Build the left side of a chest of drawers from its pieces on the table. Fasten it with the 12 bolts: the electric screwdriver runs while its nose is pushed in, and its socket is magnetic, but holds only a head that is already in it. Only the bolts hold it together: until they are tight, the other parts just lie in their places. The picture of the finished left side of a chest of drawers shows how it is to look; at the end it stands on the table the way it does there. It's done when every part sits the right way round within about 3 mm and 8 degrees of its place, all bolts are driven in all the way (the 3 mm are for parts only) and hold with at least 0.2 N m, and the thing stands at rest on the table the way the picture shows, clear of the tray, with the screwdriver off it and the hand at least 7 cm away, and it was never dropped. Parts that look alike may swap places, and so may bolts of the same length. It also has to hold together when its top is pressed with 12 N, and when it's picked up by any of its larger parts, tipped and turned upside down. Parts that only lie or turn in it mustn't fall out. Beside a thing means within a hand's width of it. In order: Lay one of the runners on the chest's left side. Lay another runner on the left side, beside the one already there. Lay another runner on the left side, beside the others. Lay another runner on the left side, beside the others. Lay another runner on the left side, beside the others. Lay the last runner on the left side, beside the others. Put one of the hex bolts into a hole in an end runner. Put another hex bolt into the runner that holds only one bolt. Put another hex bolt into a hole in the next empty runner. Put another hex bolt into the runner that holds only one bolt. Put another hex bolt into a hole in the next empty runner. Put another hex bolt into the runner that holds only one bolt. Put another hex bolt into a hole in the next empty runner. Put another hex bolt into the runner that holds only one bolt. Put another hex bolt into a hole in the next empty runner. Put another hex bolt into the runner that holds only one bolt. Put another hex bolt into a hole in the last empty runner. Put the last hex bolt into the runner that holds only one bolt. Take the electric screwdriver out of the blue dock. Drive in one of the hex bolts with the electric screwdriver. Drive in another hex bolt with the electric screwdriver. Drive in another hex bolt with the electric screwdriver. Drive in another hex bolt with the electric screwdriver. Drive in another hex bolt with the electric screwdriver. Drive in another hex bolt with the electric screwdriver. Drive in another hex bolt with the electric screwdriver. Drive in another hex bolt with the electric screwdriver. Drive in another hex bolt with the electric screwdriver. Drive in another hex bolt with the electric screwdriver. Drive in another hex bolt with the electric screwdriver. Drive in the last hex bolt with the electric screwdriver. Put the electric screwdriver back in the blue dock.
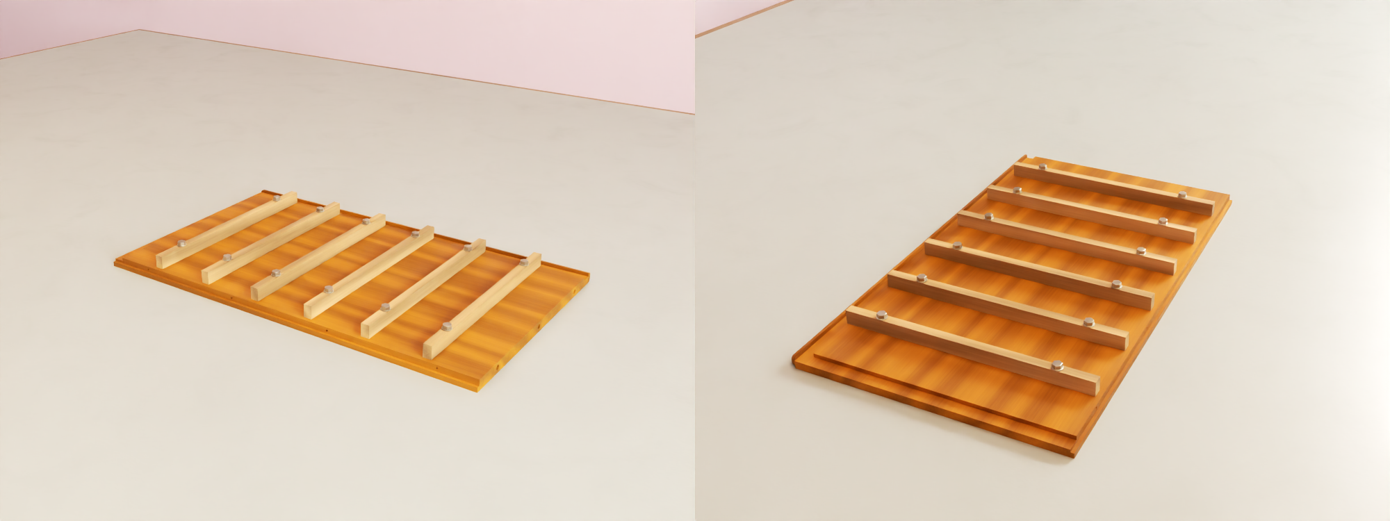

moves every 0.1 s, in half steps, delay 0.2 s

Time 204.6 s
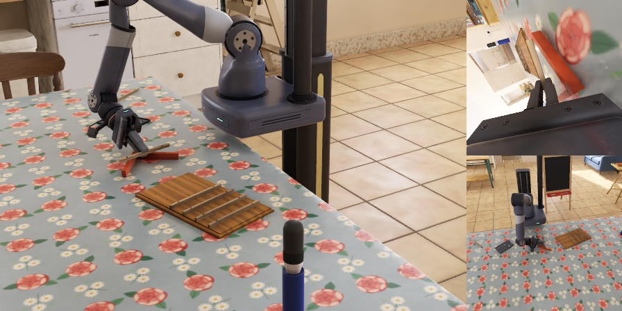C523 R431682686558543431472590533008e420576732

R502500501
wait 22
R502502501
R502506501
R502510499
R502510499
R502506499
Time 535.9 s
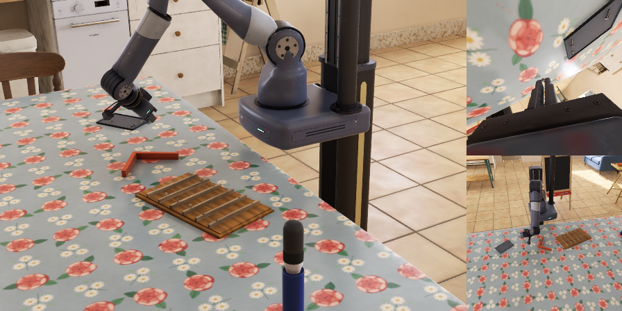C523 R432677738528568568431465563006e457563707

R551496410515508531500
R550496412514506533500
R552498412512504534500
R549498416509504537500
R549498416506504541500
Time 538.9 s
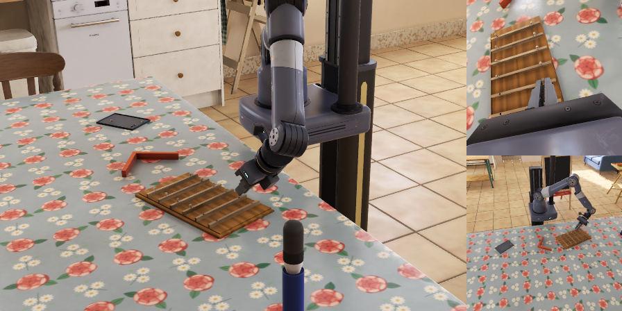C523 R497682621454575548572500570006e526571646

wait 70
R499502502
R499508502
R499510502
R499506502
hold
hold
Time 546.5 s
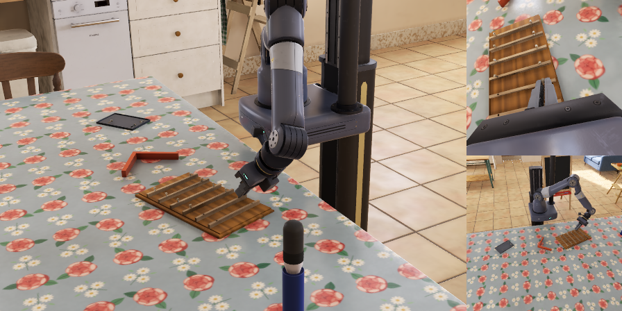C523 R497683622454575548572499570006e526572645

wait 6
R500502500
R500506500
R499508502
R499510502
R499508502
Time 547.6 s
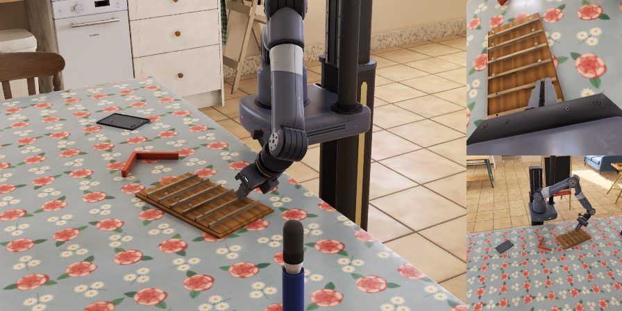C523 R497684621454575548572500570006e526573645

R499508502
hold
R499498502
hold
hold
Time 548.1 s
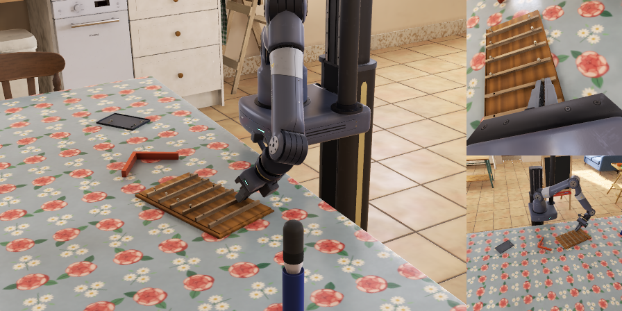C523 R497686621454575548572500570006e526574644

hold
hold
hold
hold
hold
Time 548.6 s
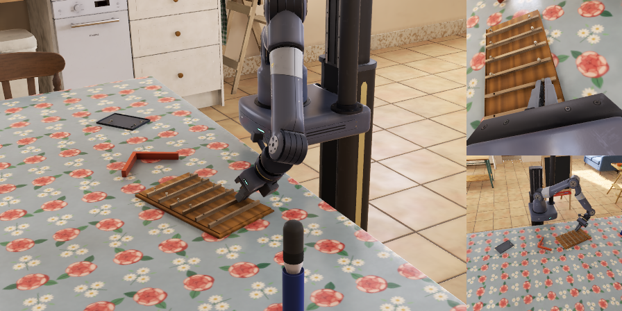C523 R497686621454575548572500570006e525574644

hold
hold
hold
R501500502
hold
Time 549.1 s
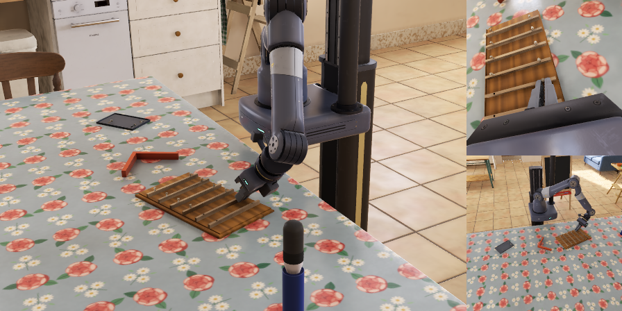C523 R497686621454575548572500570006e525574644

hold
hold
hold
hold
hold
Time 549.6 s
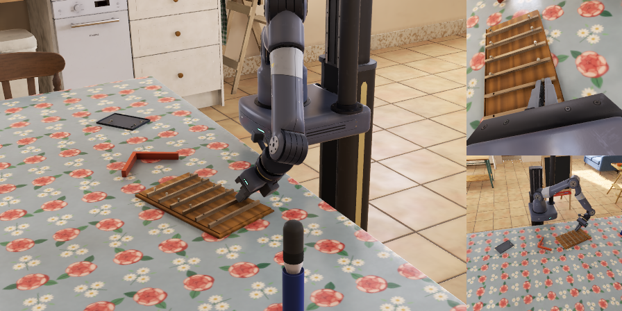C523 R497686622454575548572500570006e526574644

hold
hold
hold
R499498502
hold
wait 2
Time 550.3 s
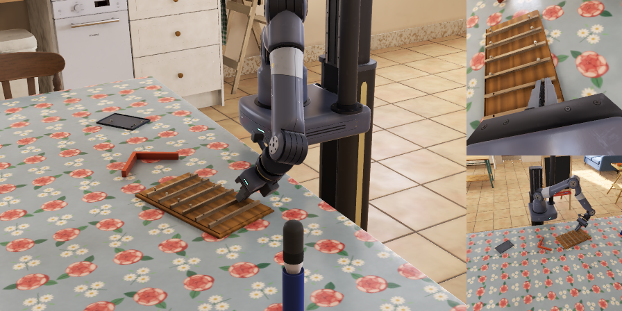C523 R497686622454575548572500570006e526574644

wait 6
R499500502500500500514
R499500502500500500510
hold
R499498502
hold
hold
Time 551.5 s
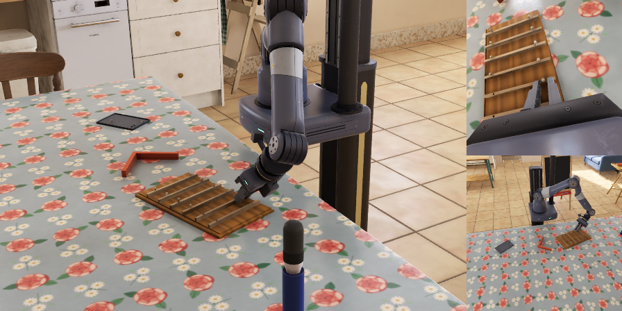C523 R497686622454575548572499570016e525574644

hold
hold
hold
hold
hold
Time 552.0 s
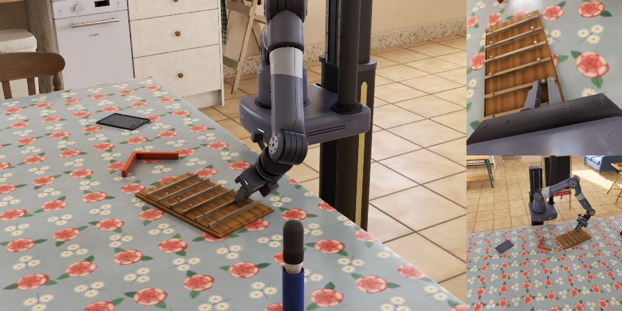C523 R497686622454575548572499570016e525574644

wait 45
R499496502
R499490502
R499480504
R498464506
R495454511505496497500
R487454526513490491500
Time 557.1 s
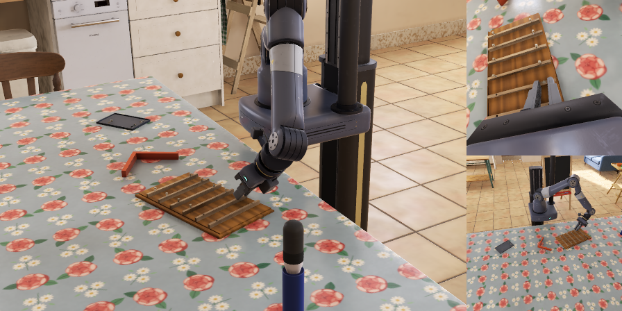C523 R497683622454575548572499570016e525572645

R479464542521486485500
R465478561528480479500
R455490575536476472500
R453496583540474467500
R455498585539476463500
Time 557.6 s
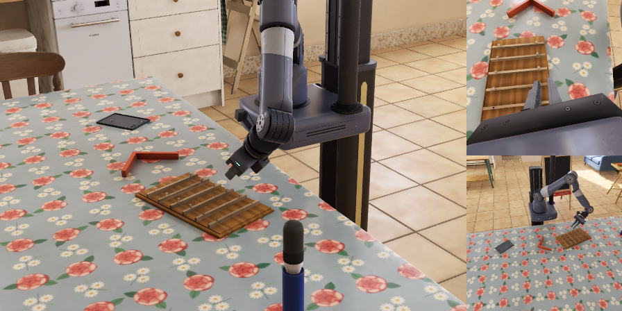C523 R490674633457572555560477577016e522564650

R451498591537478460500
R449498590534480457500
R450498588531482454500
R452496587527486453500
R454496589525488453500
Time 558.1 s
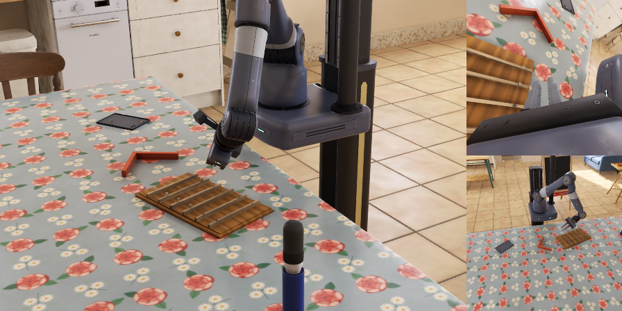C523 R477674657470564571526434571016e509562654

R454496589520490454500
R453496591515492452500
R453496593511494451500
R453494591506496452500
R454494589502498453500
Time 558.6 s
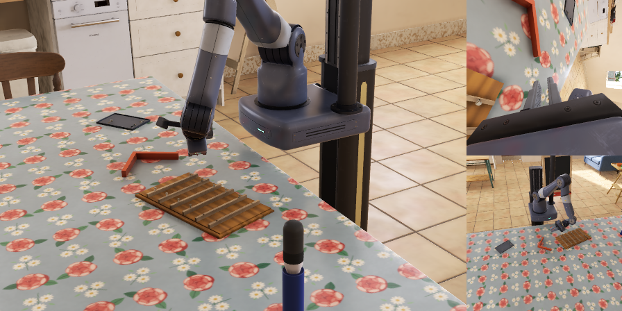C523 R464673682491559580484420558016e491561663

R454494589498498454500
R454496589495498457500
R453500591490500458500
R454502589486498459500
R455500585485496463500
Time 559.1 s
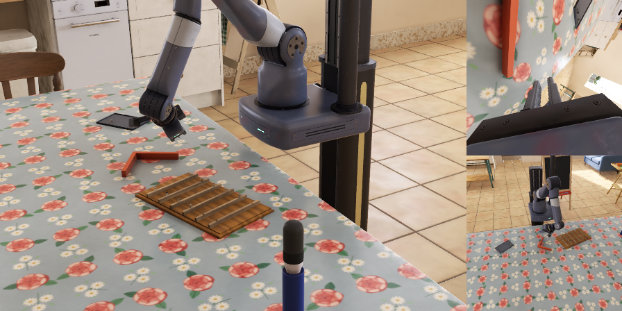C523 R452672706516560579451436559016e473560680

R455498583482496466500
R453500585479494470500
R452502587479492472500
R452502587478490474500
R452498587478486475500
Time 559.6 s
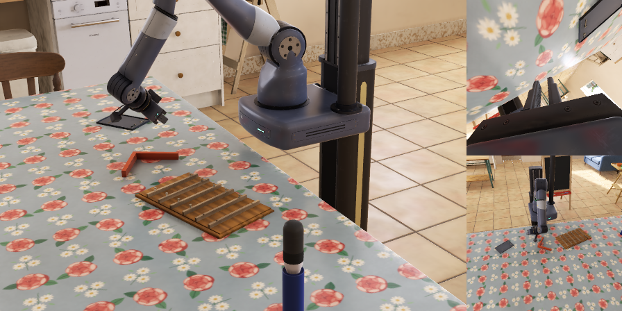C523 R439672730534564569432467565016e460561701

R455498585477484477500
R455498585477482477500
R454498587476480479500
R455500585478480482500
R464506573481482487500
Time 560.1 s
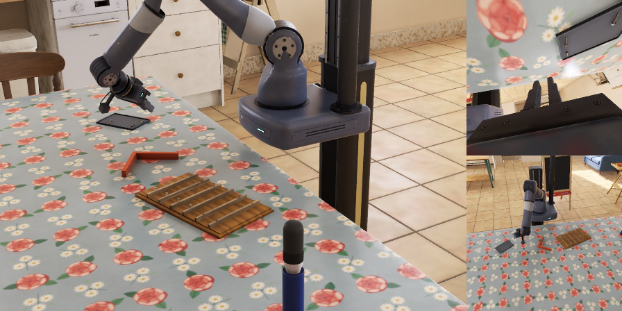C523 R426673754541570559419498559016e454564720

R473516557486484490504
R482528537491490494500
R489538518497494497500
R497540505498496499497
R500536500
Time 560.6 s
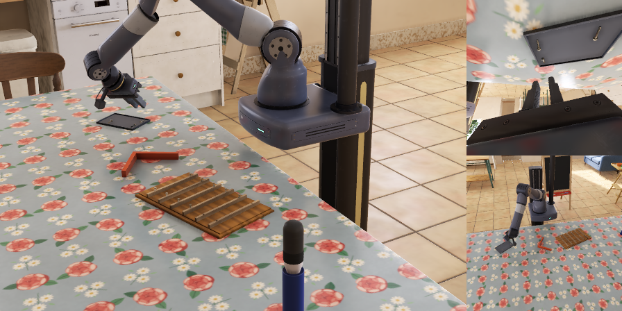C523 R418677770542573554413515547020e451571732

R502522499
R502510499
R502504499
hold
hold
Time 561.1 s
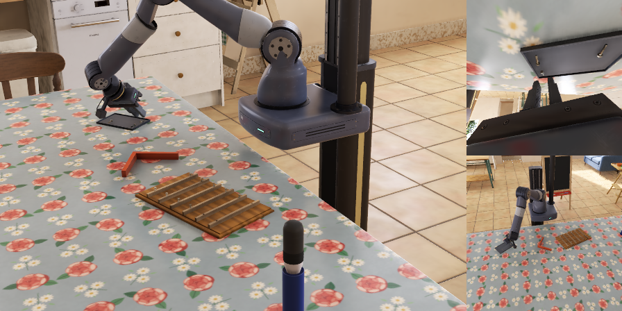C523 R418684770541574554413515546017e448576733

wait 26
R502500501500500500495
R502504499500498500500
R502510499499496502500
R501512498
R500510500
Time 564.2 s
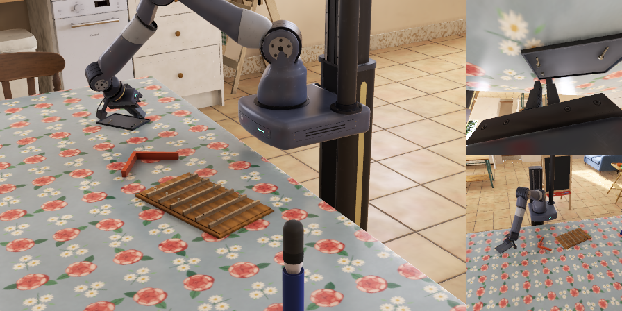C523 R418685770540574554412515545012e448576733

R500508500
R502506501
R502504501500500500503
R502502501500500500488
hold
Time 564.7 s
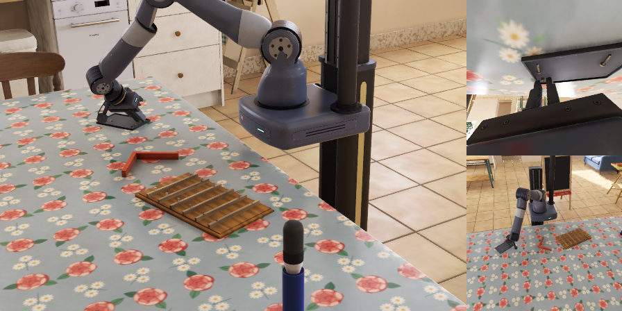C523 R418688770540574554412515544012e447578732

hold
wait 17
R502496501
R502490501
R502480499
R504468493502500501500
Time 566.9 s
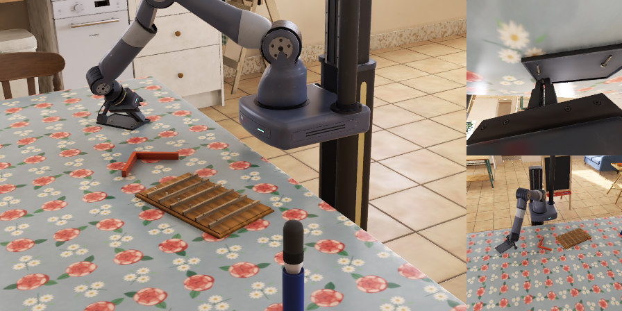C523 R418688770540574555412515544006e447578733

R508460486503502503500
R515460467507506506500
R520466447513510507500
R526480426518512511500
R531492413519514515500
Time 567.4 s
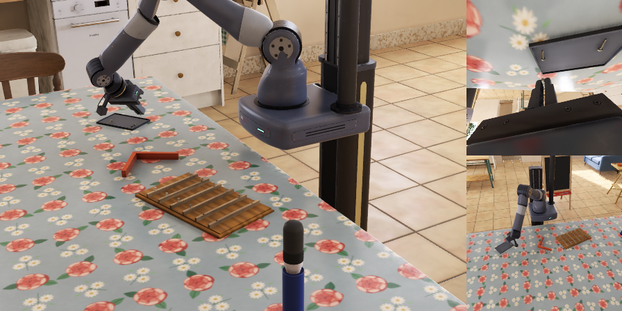C523 R420680766539573556412511546006e450571730

R534494410520514518500
R537494408522512518500
R537494408522510520500
R534494412521508524500
R537494408520506526500
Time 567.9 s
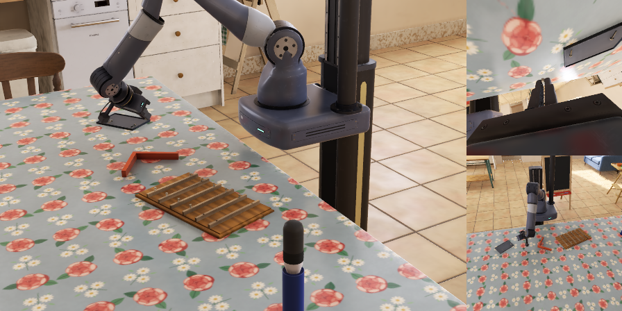C523 R427677743536567565418489556006e453567712

R537494406518506527500
R537496406517506531500
R537496406514504533500
R535498406511504536500
R535500408511504538500
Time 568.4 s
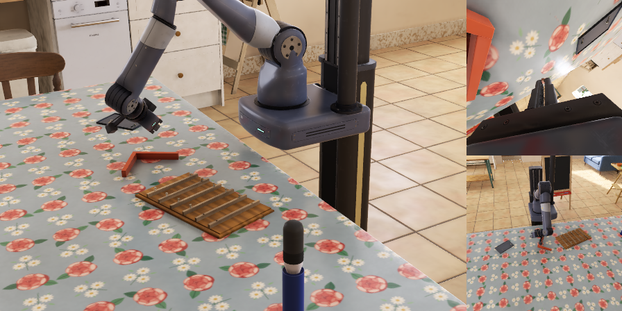C523 R437675717523562575428458556006e461566691

R532502409508502539500
R530500409503502542500
R532498409501504544500
R534496410497506545500
R535496408492508545500
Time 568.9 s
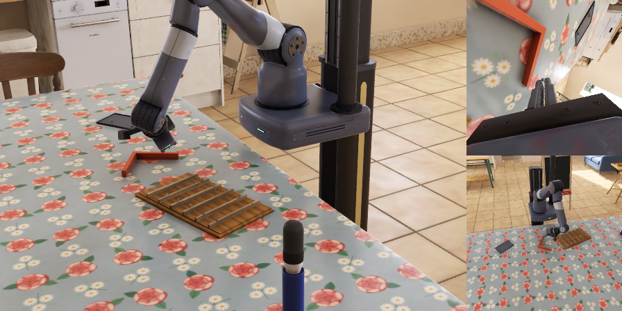C523 R445675690503559581451431552006e474567672

R532498409490508545500
R535498408488510544500
R537496406484512545500
R535494406480514546500
R534494410476514543500
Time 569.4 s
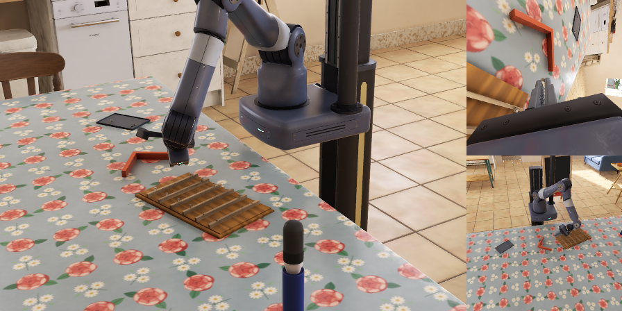C523 R454675665482560578487420559006e488568658

R534496410472516542500
R535496408470518542500
R535496408468522541500
R535496408467524539500
R534496410466524536500
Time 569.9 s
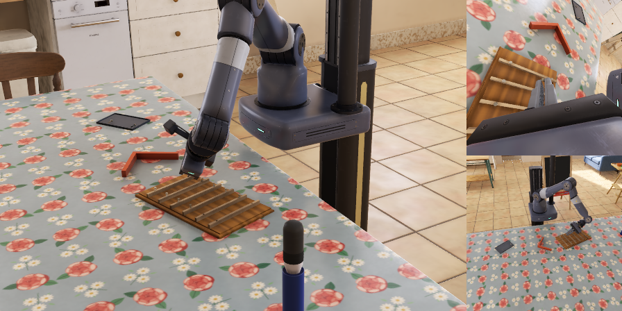C523 R464674638467566567528439574006e502571650

R534496410464526536500
R531498413463526532500
R528502418464524528500
R523514436472520521500
R516524457479514515500
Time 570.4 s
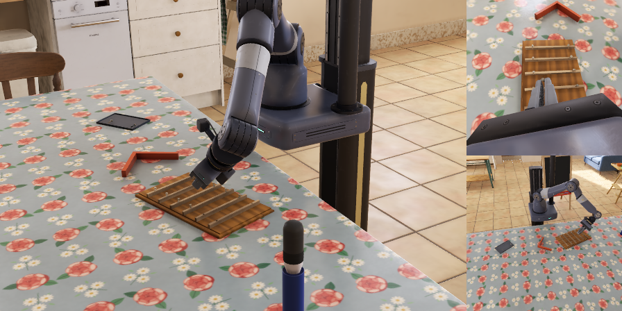C523 R473673610456573553564484575006e513578643

R508530477487508509500
R504530493
R500524500
R499514502
R499504502
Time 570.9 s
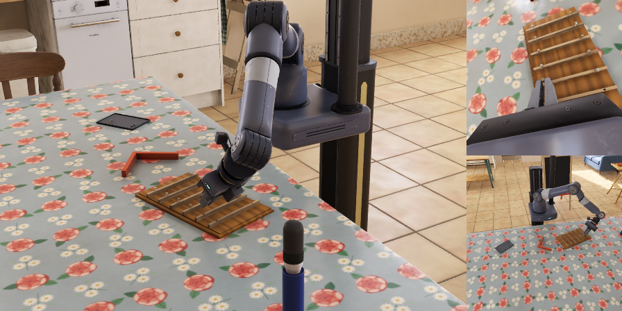C523 R476679601454575548572500570006e515584640

hold
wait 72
R499500502
R499508504
R499514504
R499510504
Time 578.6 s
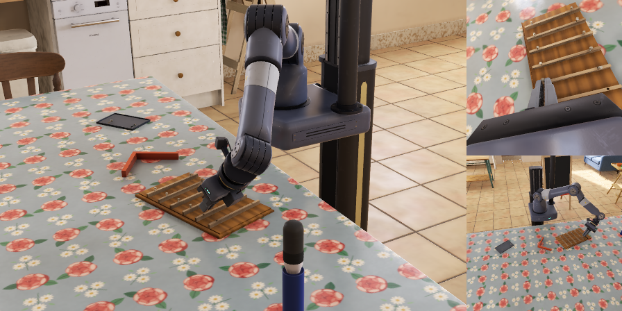C523 R476681601454575547572500570006e514586640

R499502502
hold
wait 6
R501502502
R501506502
R500508500
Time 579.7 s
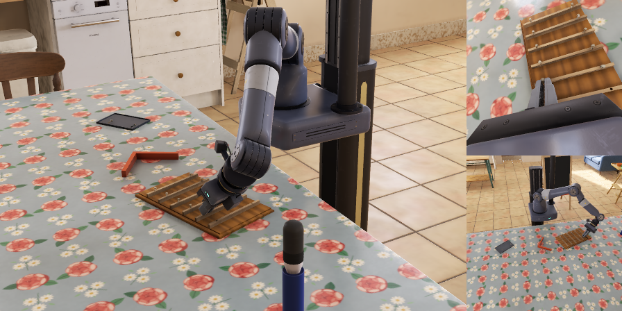C523 R476684602454575547572500570006e514587639

R500508500
R499508502
R501508504
hold
hold
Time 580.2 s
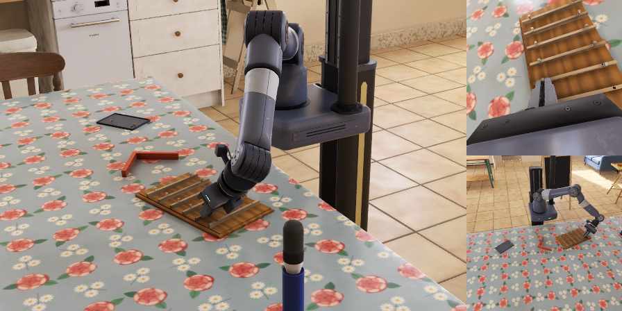C523 R476686601454575547572500570006e514589639

R499500502
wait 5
R499500502500500500514
R499500502500500500510
hold
hold
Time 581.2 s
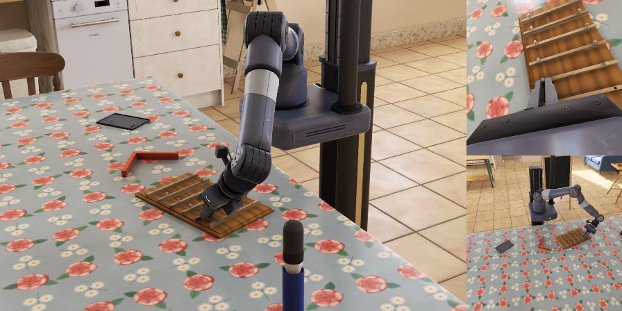C523 R476687602454575548572500570012e514589638

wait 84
R501496502
R499488502
R499478504
R495468511501502498500
R488462524502504492500
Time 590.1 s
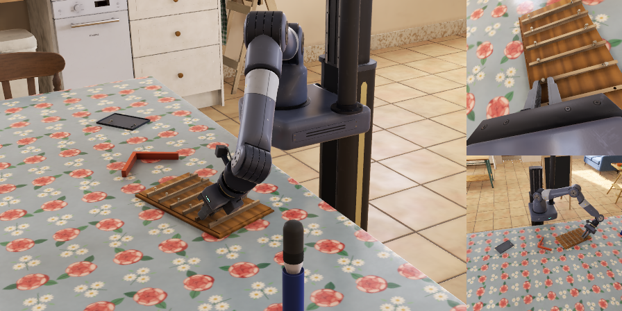C523 R476686601454575548572500570016e514589639

R479464542504508485500
R470474560505512481500
R463488577505516474500
R456496588504520470500
R453496591502522469500
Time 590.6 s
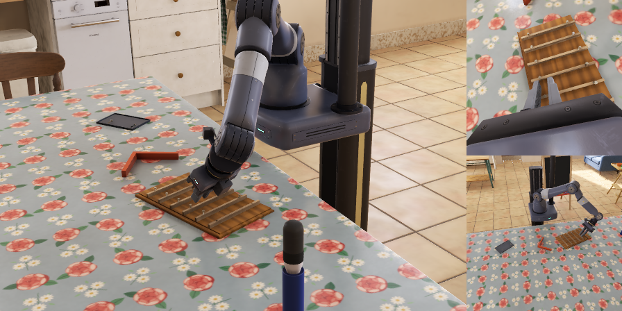C523 R471678610464577552575491565016e508579644

R453496593499524471500
R456496590497526472500
R456498590493526473500
R456498590490528475500
R456496590488530476500
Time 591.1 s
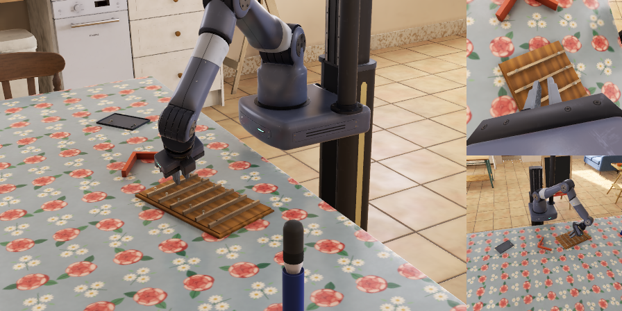C523 R459677635498583556582469549016e490570656

R458494588487530478500
R458494590484530481500
R456496588481532485500
R457498586481534487500
R457498586478534488500
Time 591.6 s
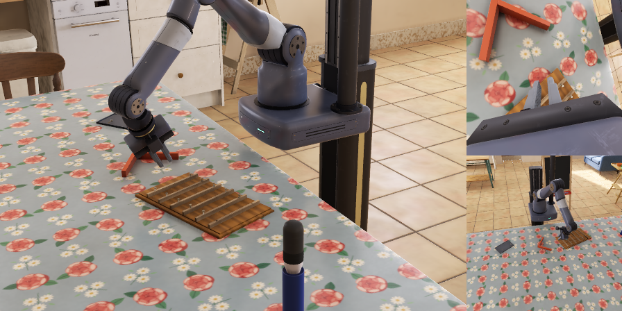C523 R447676659530586541584456530016e473565674

R457498586478534490500
R458498588477534494500
R458500590476534496500
R458498588477534500500
R459498586476534504500
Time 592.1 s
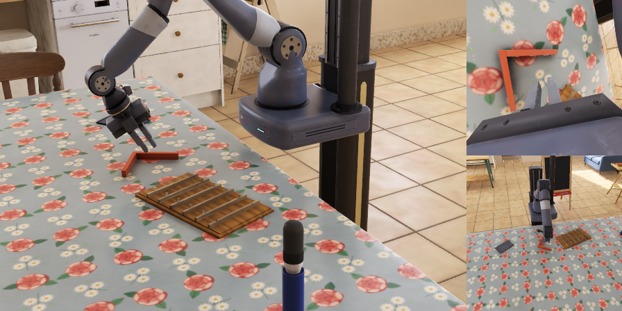C523 R436676683548587509587451512016e461562698

R459498584476532506500
R459500584477532508500
R457498586479532511500
R456496590478532513500
R454498589479530517500
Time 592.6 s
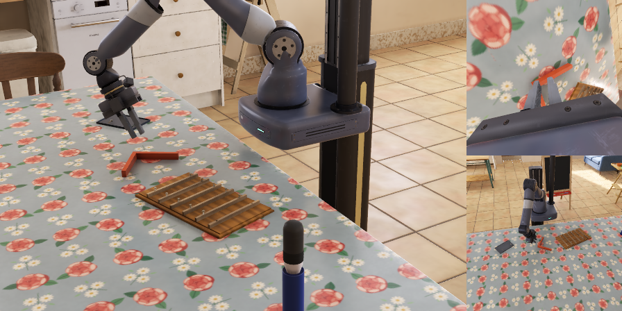C523 R424676706542587474589455495016e456562723

R456498588482528520500
R456498590484528521500
R454498589486526523500
R455500594488524524500
R455500594489522524500
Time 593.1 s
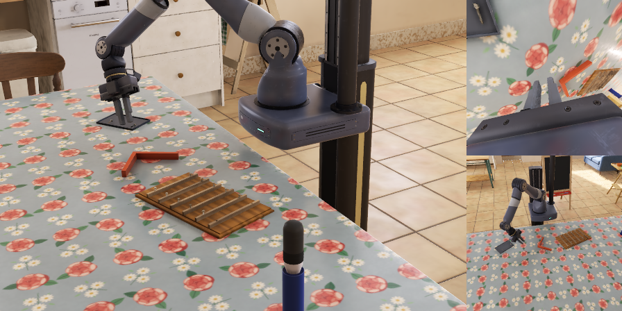C523 R412676731517585449591467476016e457564745

R453500593491522527500
R452498589493520527500
R457500586495518528500
R463504579497516526504
R472514561499514520500
